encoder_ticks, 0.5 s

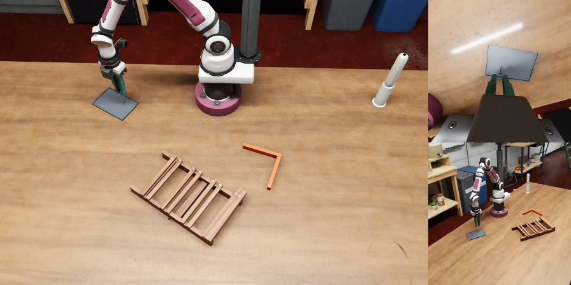R joints 84 29 119 -9 37 -67, 36 -342 74, 0 0 -100, -44 -90 0, 13. Camera 903 62 1084, -55 -5 -84, -6 100 -3
3003,2374,3406,1940,2467,1280,13

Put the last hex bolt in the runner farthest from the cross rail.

3008,2377,3403,1937,2468,1288,13
